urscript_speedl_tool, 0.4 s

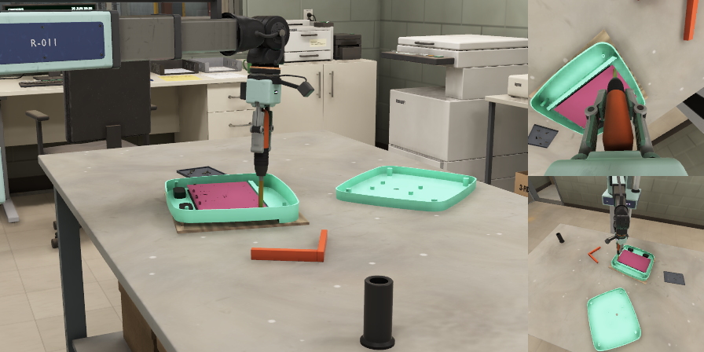R -10 307 1561, -6 99 -9, -36 -11 -93, 30. Base. Camera 473, 0 23 97, 100 1 0

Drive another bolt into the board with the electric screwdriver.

speedl(in_tool([0.000, 0.017, 0.001, 0.16, 0.04, -0.18]), a=5)
rq_move(201)
set_base([0.000, 0.000, 0.000])
